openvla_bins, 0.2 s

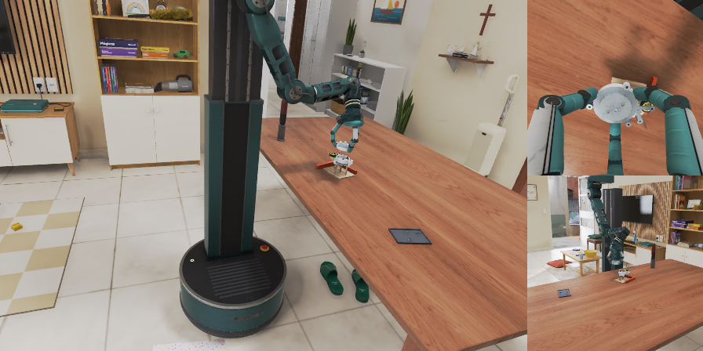R 341 -124 1393, -12 90 42, -23 -44 87, 60, tips 0 -38 152, 33 19 152, -33 19 152. Base. Camera 627, 8 -90 -44

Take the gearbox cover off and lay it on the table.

115 154 113 128 129 127 75 128 128 128 128 128 128 128 128 128 128 128 128
